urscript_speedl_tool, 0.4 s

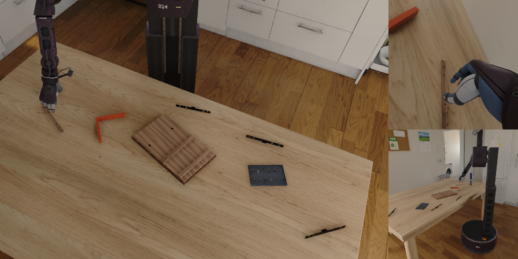R -543 1142 995, -15 98 9, 2 9 -100, 15, tips 13 20 105, 13 59 105, 5 37 62, -8 34 55, -18 33 50. Base. Camera 1208, 4 79 62, 100 -6 0

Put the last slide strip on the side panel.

speedl(in_tool([-0.024, 0.018, 0.000, 0.00, 0.24, 1.07]), a=5)
rq_move(206)
set_thumb([0.000, 0.000, 0.000])
set_index([0.000, 0.000, 0.000])
set_middle([0.000, 0.000, 0.000])
set_ring([0.000, 0.000, 0.000])
set_little([0.000, 0.000, 0.000])
set_base([0.000, 0.000, 0.000])
